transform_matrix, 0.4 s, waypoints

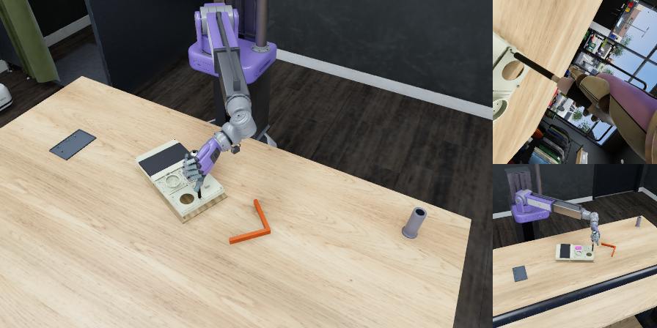R 810 340 189, 42 -86 -30, 87 47 -12, 0, tips 65 95 79, 21 44 87, 5 36 82, -11 34 78, -28 40 74. Base. Camera 1425 892 1021, -62 -33 -71, -48 88 1
matrix: -0.245 0.873 0.421 0.810 0.211 0.472 -0.856 0.340 -0.946 -0.121 -0.300 0.189; gripper: 0.000; thumb: 0.065 0.095 0.079; index: 0.021 0.044 0.087; middle: 0.005 0.036 0.082; ring: -0.011 0.034 0.078; little: -0.028 0.040 0.074
base: 0.000 0.000 0.000

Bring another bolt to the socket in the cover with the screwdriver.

matrix: -0.245 0.873 0.420 0.810 0.212 0.472 -0.856 0.340 -0.946 -0.121 -0.301 0.191; thumb: 0.064 0.095 0.081; index: 0.021 0.043 0.083; middle: 0.005 0.036 0.078; ring: -0.011 0.033 0.074; little: -0.028 0.040 0.073
